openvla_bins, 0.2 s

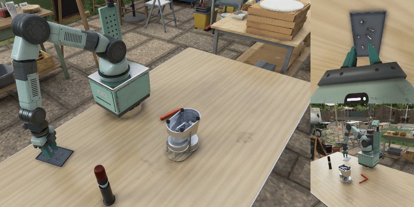R -472 219 1050, 6 78 62, 20 -61 76, 36. Camera 848, -5 -79 -62

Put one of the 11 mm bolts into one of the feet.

127 134 133 128 128 128 96
